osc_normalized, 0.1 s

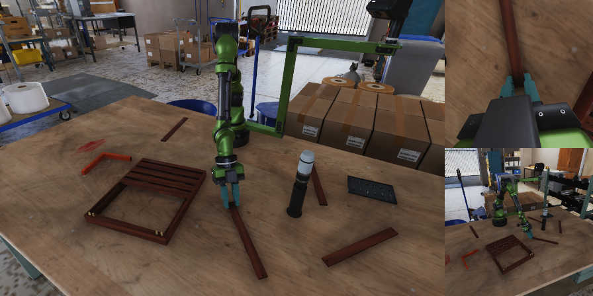R 378 206 18, 29 31 -91, 73 -68 0, 24. Camera 871 459 586, -72 -42 -54, -51 86 1

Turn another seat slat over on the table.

[0.000, -0.001, 0.033, 0.000, 0.000, 0.000, 0.51]
